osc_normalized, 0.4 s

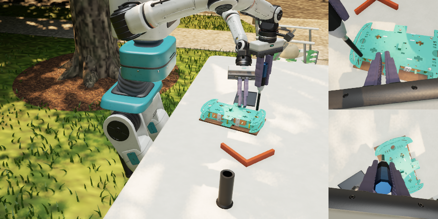R 498 -12 174, 1 -2 -100, -70 -71 1, 28. L 435 5 63, 8 -71 -70, -99 -10 -1, 9. Base. Camera 441 -1195 658, -24 85 -47, 96 27 -1

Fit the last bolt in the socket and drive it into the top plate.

[-0.003, 0.000, -0.054, 0.000, 0.000, 0.000, 0.72, 0.000, 0.000, 0.000, 0.000, 0.000, 0.000, 0.85, 0.000, 0.000, 0.000]
